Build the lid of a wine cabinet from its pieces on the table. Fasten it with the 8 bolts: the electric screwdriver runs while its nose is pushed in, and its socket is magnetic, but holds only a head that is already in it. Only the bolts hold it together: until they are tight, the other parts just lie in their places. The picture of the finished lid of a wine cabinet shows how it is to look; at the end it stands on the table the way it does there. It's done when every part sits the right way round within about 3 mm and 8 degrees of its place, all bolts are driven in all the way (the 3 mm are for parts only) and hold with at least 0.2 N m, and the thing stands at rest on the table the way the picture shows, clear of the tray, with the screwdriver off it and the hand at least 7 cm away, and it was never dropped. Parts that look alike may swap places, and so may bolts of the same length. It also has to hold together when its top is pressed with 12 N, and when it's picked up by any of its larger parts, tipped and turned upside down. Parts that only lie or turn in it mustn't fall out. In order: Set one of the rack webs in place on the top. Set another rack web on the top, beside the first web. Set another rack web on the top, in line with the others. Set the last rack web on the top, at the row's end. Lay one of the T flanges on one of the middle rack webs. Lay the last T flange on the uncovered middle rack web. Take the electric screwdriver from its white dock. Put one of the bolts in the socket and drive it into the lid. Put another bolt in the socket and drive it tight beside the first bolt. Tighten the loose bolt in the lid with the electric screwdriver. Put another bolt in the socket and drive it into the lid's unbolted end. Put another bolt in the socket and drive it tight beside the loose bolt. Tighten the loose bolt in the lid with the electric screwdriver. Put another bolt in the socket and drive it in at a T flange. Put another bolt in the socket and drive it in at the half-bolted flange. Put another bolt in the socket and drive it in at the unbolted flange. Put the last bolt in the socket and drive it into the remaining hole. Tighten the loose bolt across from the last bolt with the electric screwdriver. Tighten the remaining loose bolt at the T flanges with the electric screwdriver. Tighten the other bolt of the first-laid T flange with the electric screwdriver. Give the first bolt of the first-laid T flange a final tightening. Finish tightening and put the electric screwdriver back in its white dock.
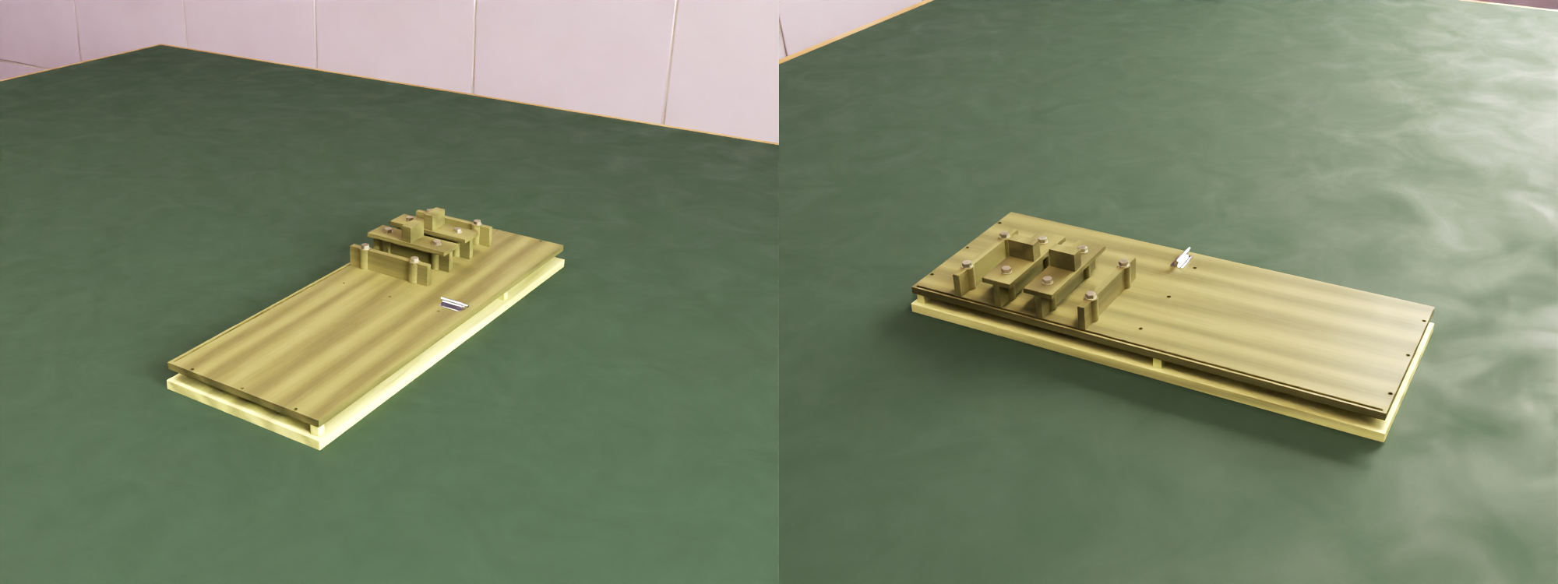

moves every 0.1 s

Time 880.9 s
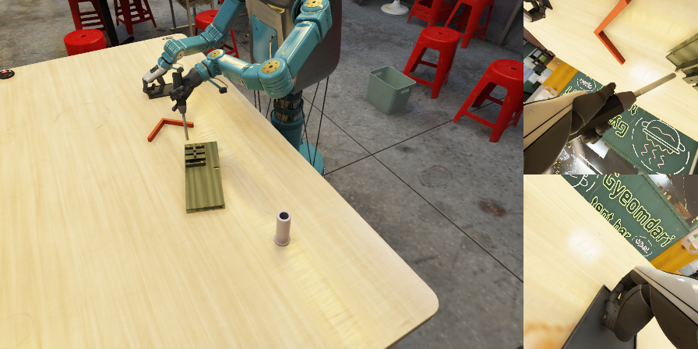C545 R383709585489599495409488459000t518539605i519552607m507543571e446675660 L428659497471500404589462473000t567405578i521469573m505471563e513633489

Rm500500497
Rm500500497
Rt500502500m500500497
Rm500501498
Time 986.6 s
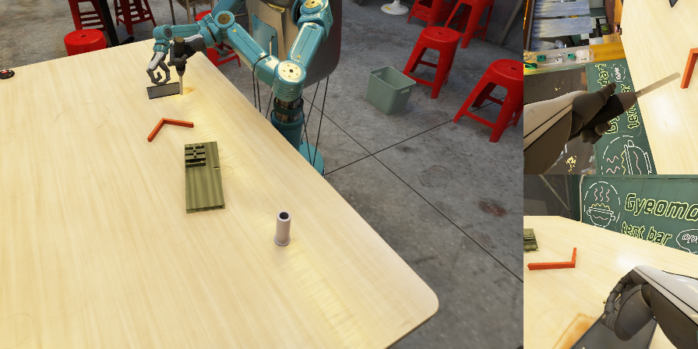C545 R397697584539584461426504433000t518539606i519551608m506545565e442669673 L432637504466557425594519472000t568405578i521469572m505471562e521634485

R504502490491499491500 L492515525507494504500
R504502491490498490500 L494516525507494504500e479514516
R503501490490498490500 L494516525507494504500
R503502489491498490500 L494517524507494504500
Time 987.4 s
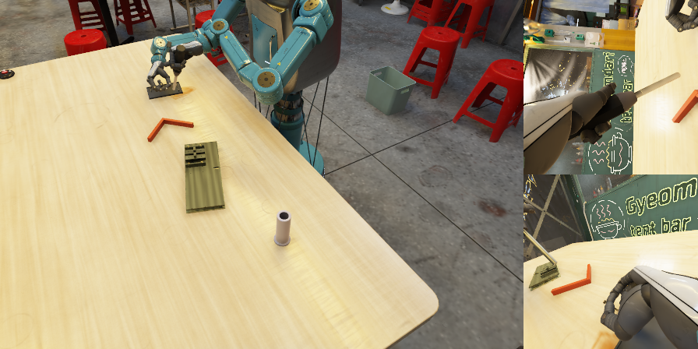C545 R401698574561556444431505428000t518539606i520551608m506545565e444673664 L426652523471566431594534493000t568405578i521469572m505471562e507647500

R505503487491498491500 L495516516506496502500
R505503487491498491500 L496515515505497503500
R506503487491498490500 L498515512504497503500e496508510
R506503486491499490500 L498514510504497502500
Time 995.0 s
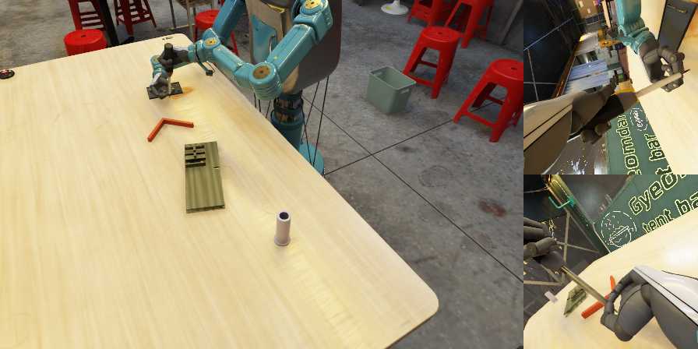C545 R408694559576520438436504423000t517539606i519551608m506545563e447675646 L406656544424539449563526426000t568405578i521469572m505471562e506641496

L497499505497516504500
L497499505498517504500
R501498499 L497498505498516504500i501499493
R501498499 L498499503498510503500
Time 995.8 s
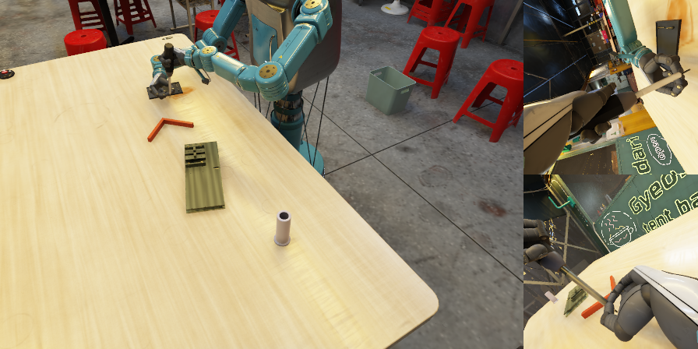C545 R408694560576520438436504423000t517538606i519551608m506545563e447675646 L404655547410532470539524411000t568405578i521469572m505471562e510638492

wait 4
L500499500
L500498500
L501496500
L501496500
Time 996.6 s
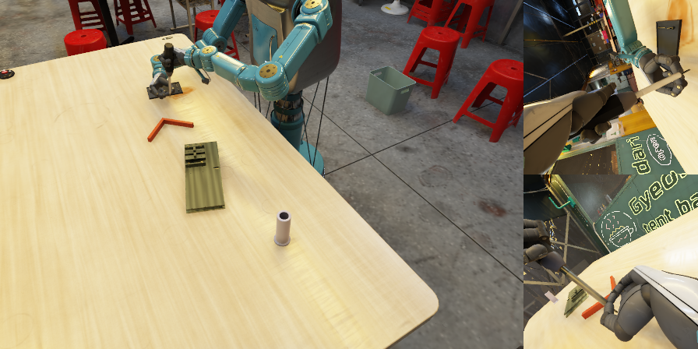C545 R408693559576520438436503423000t518538607i519551608m506545563e447675646 L404655547410532470539524411000t568405578i521469572m505471562e510638492

L501496499
Rt500504498i501496497 L500496499
hold
Rt500506497i500497499
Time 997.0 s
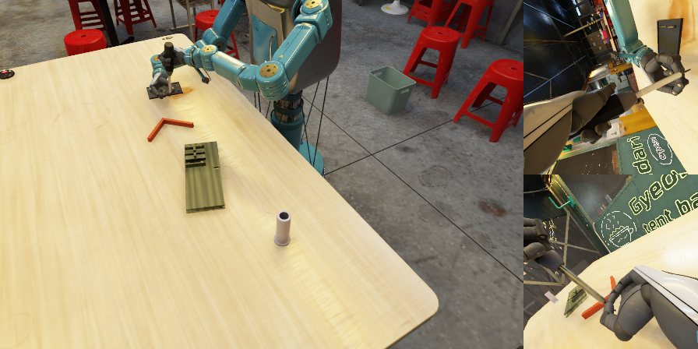C545 R408693559576520438436504423000t518538607i520549606m506545563e447675646 L404654547410531470539524411000t568405578i521469572m505471562e510637491

R501500500
hold
Rt500504499
Rt500504498m500500501
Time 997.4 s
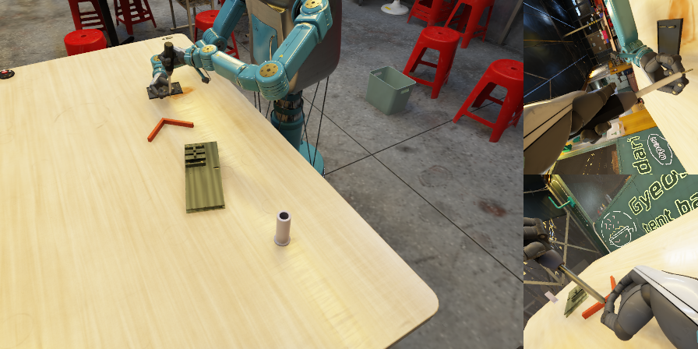C545 R408693559576520438436504423000t518540606i519550607m506545563e447675646 L404654547410531470539524411000t568405578i521469572m505471562e510637491

hold
Rm500501500
hold
Ri501497498
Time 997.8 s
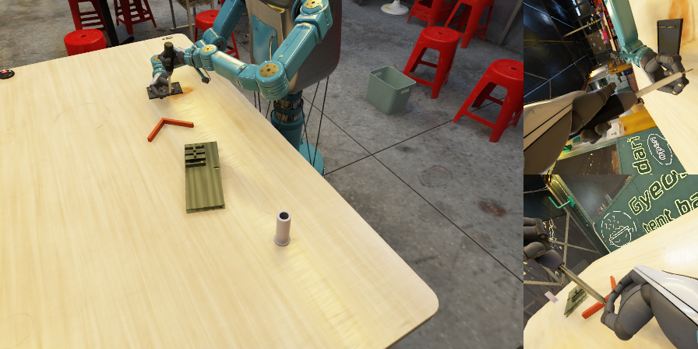C545 R408693559576520438436504423000t518540606i519550607m506545563e447675646 L404654547410532470539524411000t568405578i521469572m505471562e510637491

Rt500502498i500500499m500500502
Rt500497499i499506500m500499504
Rt500494501i499510501m500498509
Rt500494501i499509501m500499505
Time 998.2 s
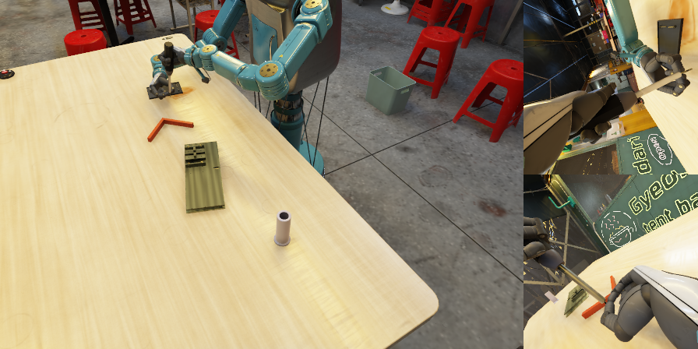C545 R408693559576520438436504423000t518538605i519555607m506544568e447675646 L404654547410531470539524411000t568405578i521469572m505471562e510637491

Rt500495501i499505501
Rt500498500m500500502
Rm500500502
Rm500500502
Rm500500502
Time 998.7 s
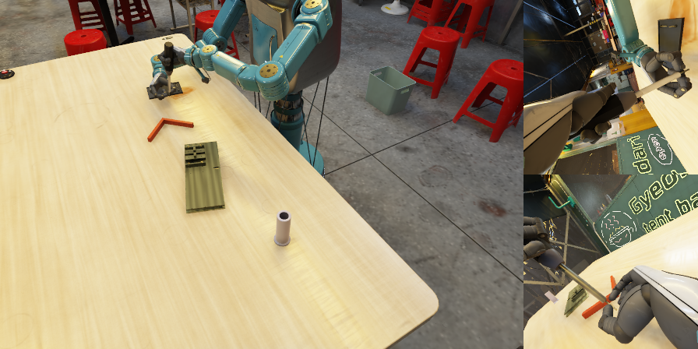C545 R408693559576520438436504423004t518533606i518560608m507543573e447675646 L404654547410531470539525411000t568405578i521469572m505471562e510637492

Rm500500502
R499500501 L501499500
R498500501 L501498500500500499500
R496499503 L502495499
R495498504 L502493499
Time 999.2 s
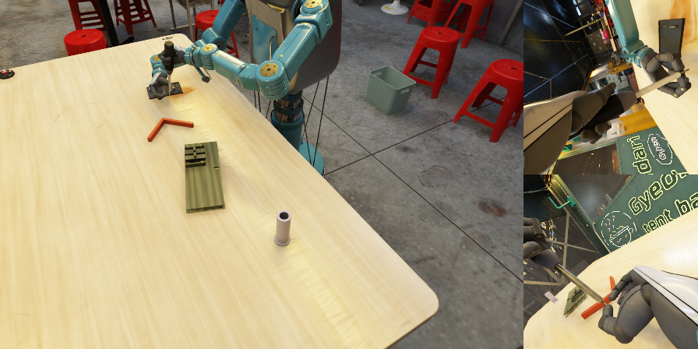C545 R407693560576520438436504423004t518533606i518560608m507543574e446674646 L404653546410532470539524411000t568405578i521469572m505471562e510636491

R494497506 L502492499
R493497507 L501492499
R493497506 L501493499
R495498503 L501494499
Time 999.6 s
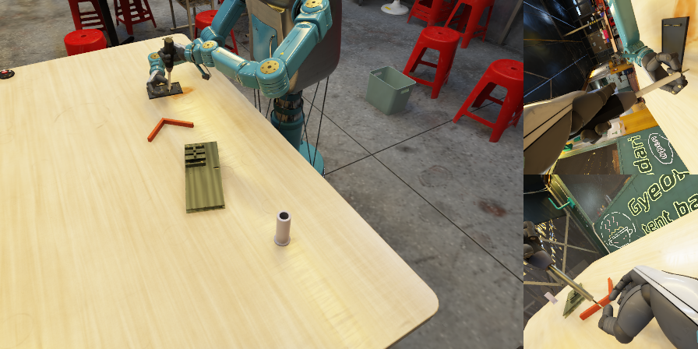C545 R405692562576520438436504423004t518533606i518560608m507543574e445673647 L405650546410532470539524411000t568405578i521469572m505471562e510634490

R498499501
hold
hold
hold
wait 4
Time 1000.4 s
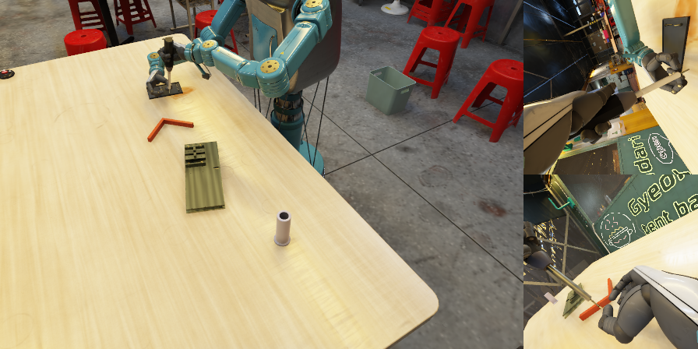C545 R404692563576520438436504423004t518533606i518560608m507543574e444673647 L405649546410532470539524411000t568405578i521469572m505471562e511634490

hold
hold
hold
hold
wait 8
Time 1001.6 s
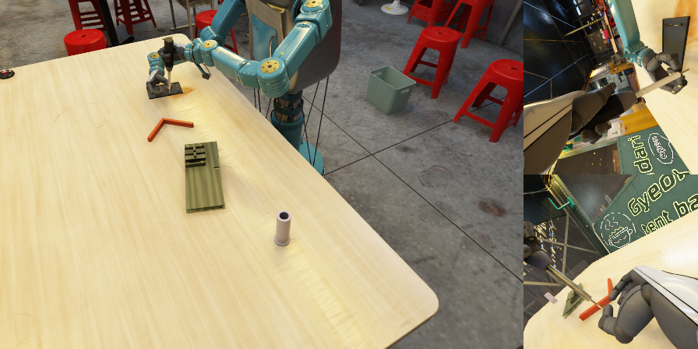C545 R404692563576520438436504423004t518533606i518560608m507543574e444673647 L405649546410532470539524411000t568405578i521469572m505471562e510634490

hold
hold
hold
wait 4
R500500501 L501499500
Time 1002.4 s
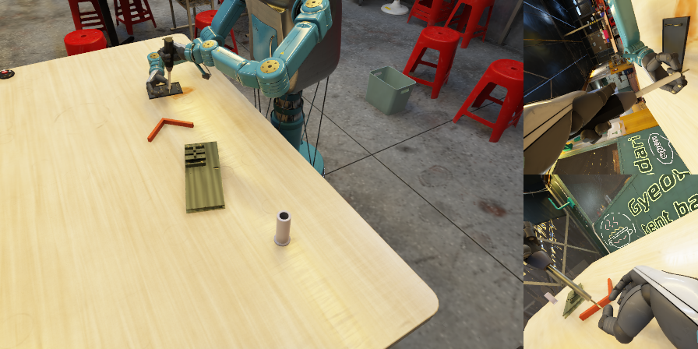C545 R404692563576520438436504423004t518533606i518560608m507543574e444673647 L405649546410532470539524411000t568405578i521469572m505471562e510634490

R497500505502501502500 L502493499
R492500510505502504500 L504486496500499499500e501484495
R488499516508504508500 L507480486499496498500
R485498520511505510500 L511479475498492496500
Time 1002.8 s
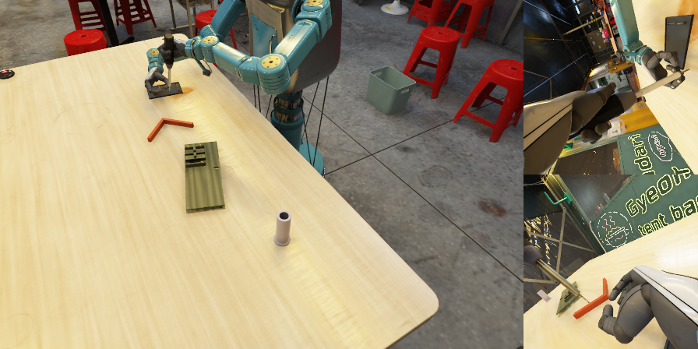C545 R401692566572529437433504425004t518533606i518560608m507543574e444673650 L407645543411532467541523412000t568405578i521469572m505471562e512628488

R485497521513506511500 L514482464498490495500
R485496520513506512500 L515486458498490495500
R486497519513505512500 L515490454498491495500e526478485
R486497518512505512500 L515493454498491495500
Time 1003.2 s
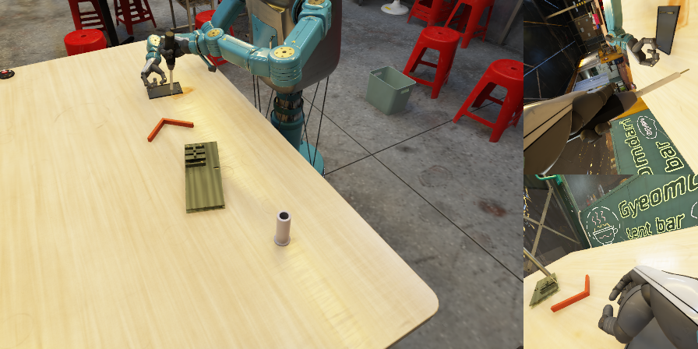C545 R394692575560551439427506432004t518533606i518560608m507543574e443672660 L413639526419536455554518418000t568405578i521469572m505471562e520619482

R487497518512505512500 L515497454499491496500
R487497517513506512500 L515499454499491496500e527487491
R487497516513506512500 L516500454498492496500
R487497516513505511500 L515500454498492496500
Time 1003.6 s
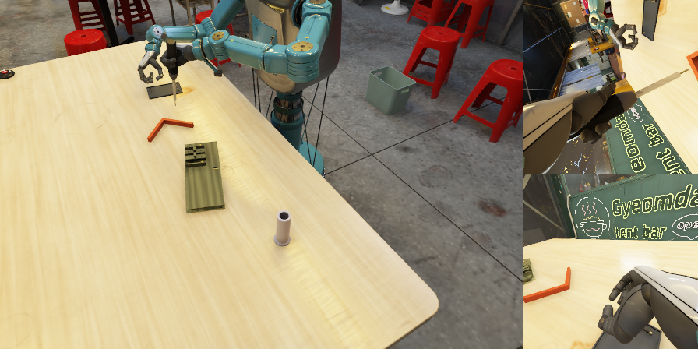C545 R388691582545571446420504440004t518533606i518560608m507543574e441671667 L420638506427539444564512424000t568405578i521469572m505471562e532614478

R488498516513505511500 L514502454498492496500
R488498515513506512500 L514503453499491495500
R489500513513506512500 L515505452499491495500
R489500513513505512500 L515507452498491496500e518494499
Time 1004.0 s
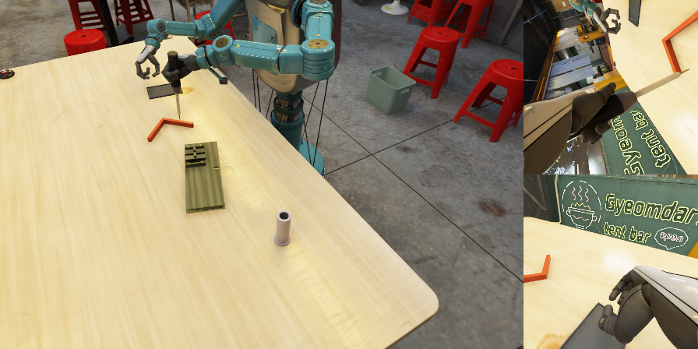C545 R382691589528586458415501447004t518533606i518560608m507543574e440668672 L426640486436541435573507432000t568405578i521469572m505471562e541612476

R490501512513505512500 L513509454498491496500
R491502512513506512500 L512509458498491496500
R492505511513506511500 L511513463499491495500
R493506510513505511500 L508515468499491496500
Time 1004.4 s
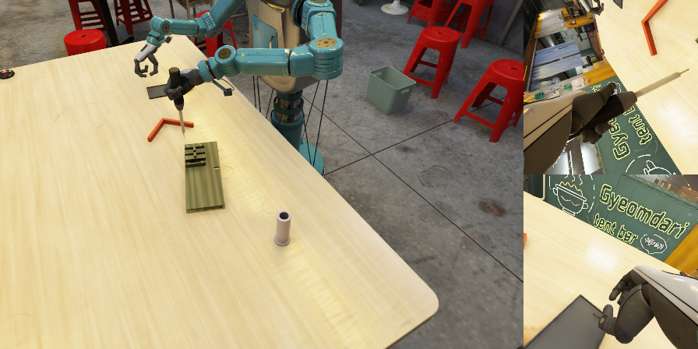C545 R378693594509596473412496454004t518533606i518560608m507543574e439667673 L432645468447542426581500442000t568405578i521469572m505471562e546611476

R494508509513505512500 L506518478499492496500
R496511507512505512500 L504520487499494497500
R498514504510505510500 L502519495499496498500
R500516501508503507500 L500515498
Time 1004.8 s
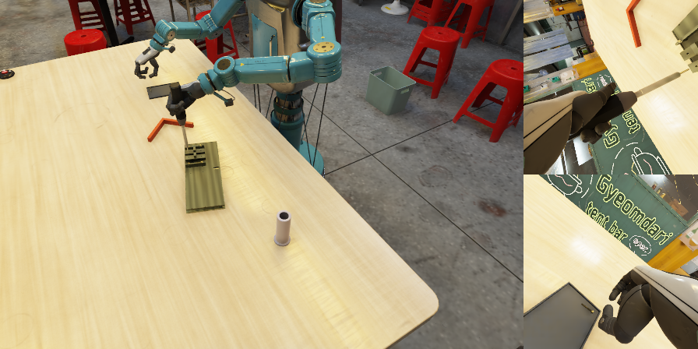C545 R375697598492599490410489459004t518533606i518560608m507543574e441669672 L434653461456543421586496450000t568405578i521469572m505471562e545614476

R500512501505502504500 L500509500
L500503501
hold
hold
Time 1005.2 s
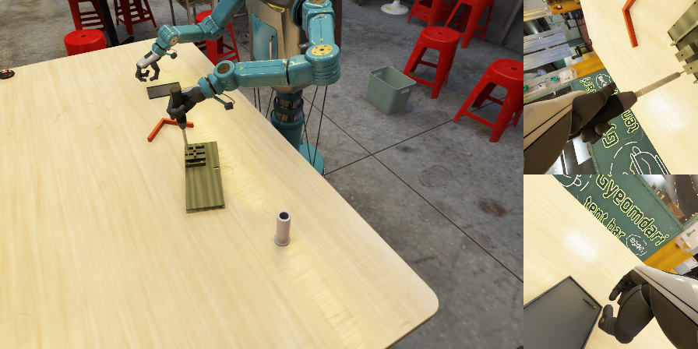C545 R375700598489599494409487460004t518533606i518560608m507543574e442670671 L434655461456543421587496450000t568405578i521469572m505471562e545615477

hold
hold
hold
hold
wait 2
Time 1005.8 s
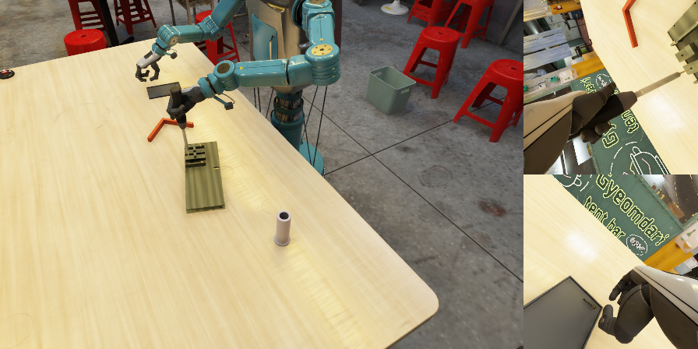C545 R375700598489599494409487460004t518533606i518560608m507543574e442670671 L434655461456543421587496450000t568405578i521469572m505471562e545615477

hold
hold
hold
hold
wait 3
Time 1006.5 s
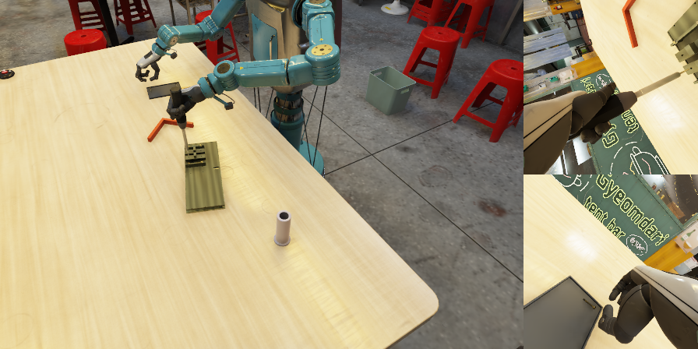C545 R375700598489599494409487460004t518533606i518560608m507543574e442670671 L434655461456543421587496450000t568405578i521469572m505471562e545615477

hold
hold
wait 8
L501500500
L501501500
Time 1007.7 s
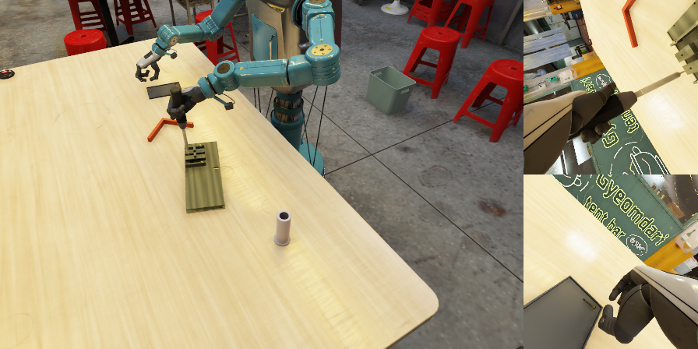C545 R375700598489599494409487460004t518533606i518560608m507543574e442670671 L434655461456543421587496450000t568405578i521469572m505471562e545615477

L501502500
L500502500
L500503500
hold
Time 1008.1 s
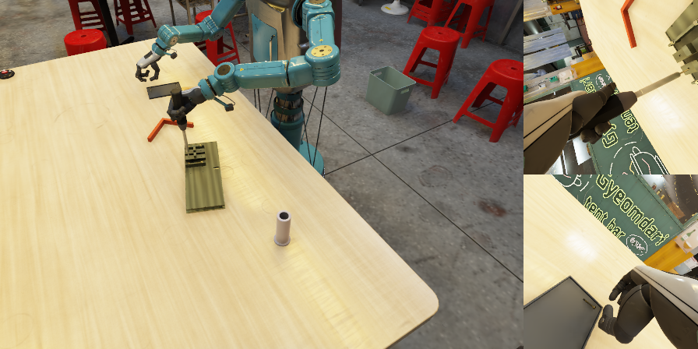C545 R375700598489599494409487460004t518533606i518560608m507543574e442670671 L434657461456542421587496450000t568405578i521469572m505471562e545616477

L501502500
L501501500
L501501500501500500500
L500501500
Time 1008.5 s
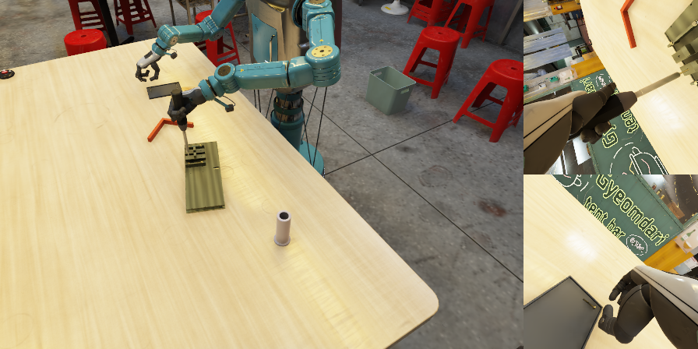C545 R375700598489599494409487460004t518533606i518560608m507543574e442670671 L434657461456543421586496450000t567405578i521469572m505471562e545616477

hold
hold
hold
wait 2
L500500500
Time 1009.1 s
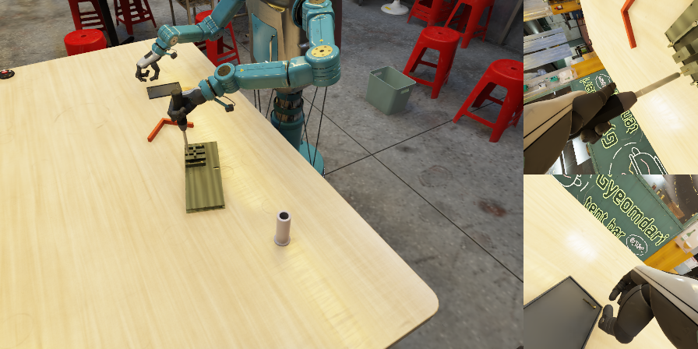C545 R375700598489599494409487460004t518533606i518560608m507543574e442670671 L434657461456543421586496450000t567405578i521469572m505471562e545616477

L500498500
hold
hold
hold
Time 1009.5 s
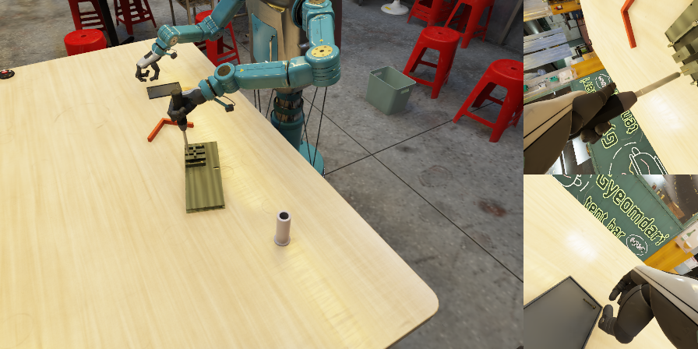C545 R375700598489599494409487460004t518533606i518560608m507543574e442670671 L434657461456543421586496450000t567405578i521469572m505471562e545616477

L500499501
L500500501
L500501501
L500501500
hold
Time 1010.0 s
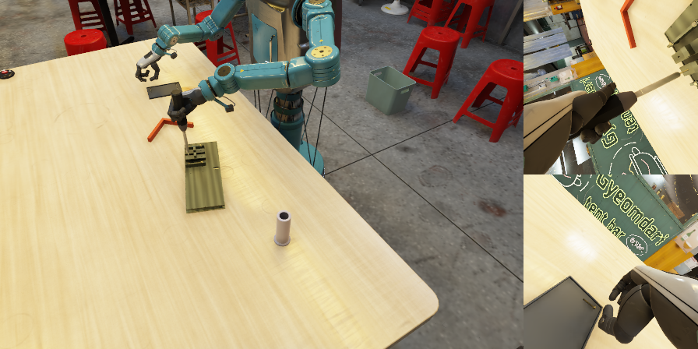C545 R375700598489599494409487460004t518533606i518560608m507543574e442670671 L434657461456543421586496450000t567405578i521469572m505471562e545617477

hold
hold
hold
hold
hold
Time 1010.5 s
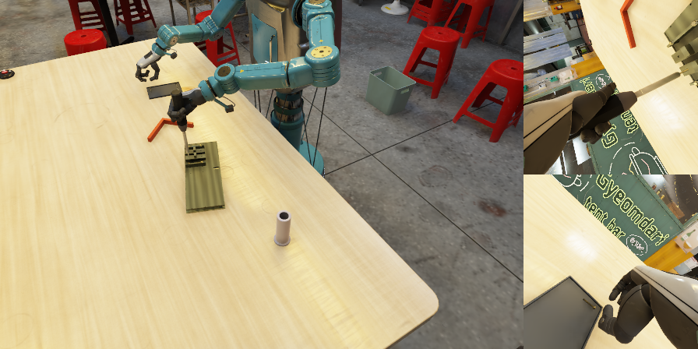C545 R375700598489599494409487460004t518533606i518560608m507543574e442670671 L434657461456543421586496450000t567405578i521469572m505471562e545617477

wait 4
L500499501
hold
hold
L500500501
L500501501
L500502501
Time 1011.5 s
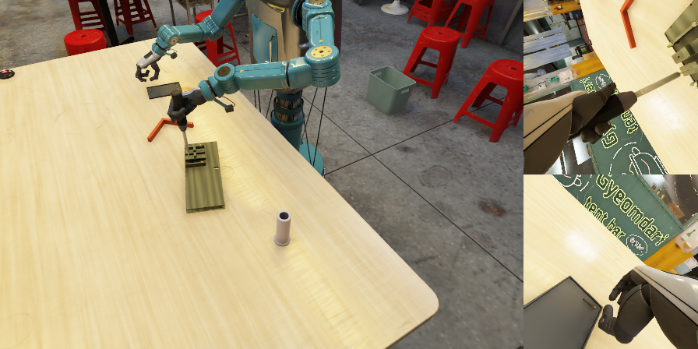C545 R375700598489599494409487460004t518533606i518560608m507543574e442670671 L434658461456543421586496450000t567405578i521469572m505471562e545617477

hold
hold
hold
hold
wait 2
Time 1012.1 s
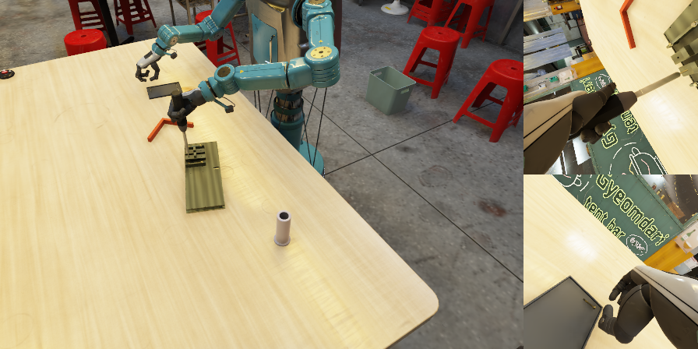C545 R375700598489599494409487460004t518533606i518560608m507543574e442670671 L434658461456543421586496450000t567405578i521469572m505471562e545617477

hold
hold
hold
hold
L500500500
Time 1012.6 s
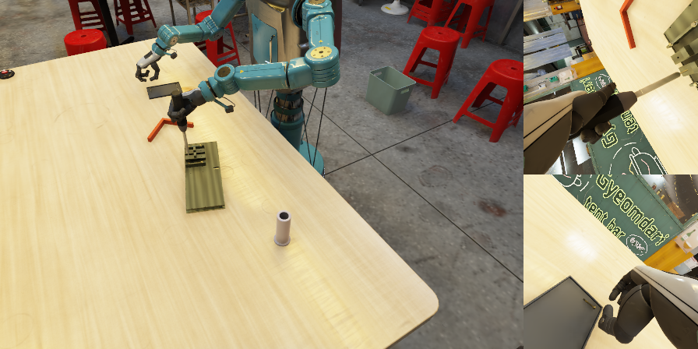C545 R375700598489599494409487460004t518533606i518560608m507543574e442670671 L434658461456543421586496450000t567405578i521469572m505471562e545617477

L500503500e499498500
L500505500
L500506500
L500505500
